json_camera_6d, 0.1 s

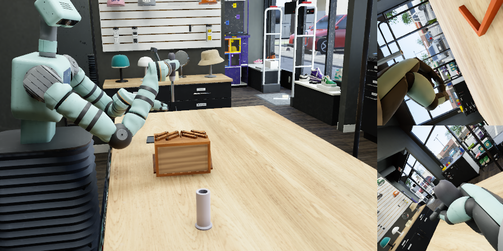R -89 -273 1564, -34 -29 89, 94 -7 34, 0, tips 11 48 97, 17 24 96, 5 36 64. L -111 -74 1669, 49 16 86, -87 0 50, 0, tips 15 -34 90, 16 -44 92, 5 -37 59. Base. Camera 543, -3 -96 -27
{"right": {"position": [-0.089, -0.273, 1.564], "rotation": [0.040, -0.954, -0.298, 0.938, -0.067, 0.340], "gripper": 0.000, "thumb": [0.011, 0.048, 0.097], "index": [0.017, 0.024, 0.096], "middle": [0.005, 0.036, 0.064]}, "left": {"position": [-0.111, -0.074, 1.669], "rotation": [-0.078, 0.987, -0.143, -0.869, 0.003, 0.495], "gripper": 0.000, "thumb": [0.015, -0.034, 0.090], "index": [0.016, -0.044, 0.092], "middle": [0.005, -0.037, 0.059]}, "base": [0.000, 0.000, 0.000]}

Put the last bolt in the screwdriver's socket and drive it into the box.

{"right": {"position": [-0.119, -0.282, 1.600], "rotation": [0.049, -0.958, -0.283, 0.872, -0.097, 0.479], "gripper": 0.000, "thumb": [0.018, 0.058, 0.092], "index": [0.019, 0.017, 0.090], "middle": [0.005, 0.035, 0.061]}, "left": {"position": [-0.115, -0.078, 1.662], "rotation": [-0.079, 0.997, -0.003, -0.842, -0.065, 0.535], "gripper": 0.000, "thumb": [0.015, -0.036, 0.089], "index": [0.016, -0.042, 0.091], "middle": [0.005, -0.036, 0.059]}, "base": [0.000, 0.000, 0.000]}
